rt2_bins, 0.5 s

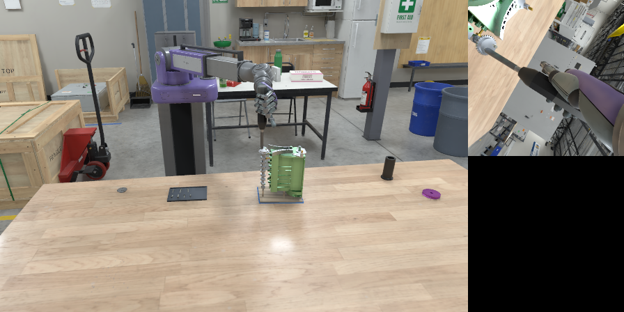R 814 315 337, 64 -70 -31, 71 70 -11, 0, tips 65 97 79, 21 42 87, 5 33 80, -11 29 74, -28 36 70. Base. Camera 1829 171 659, -91 7 -42, 8 100 -1

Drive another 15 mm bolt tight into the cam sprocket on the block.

0 128 129 128 128 128 128 255 128 128 128 128 128 128 128 128 128 128 128 128 128 128 128 128 128 128
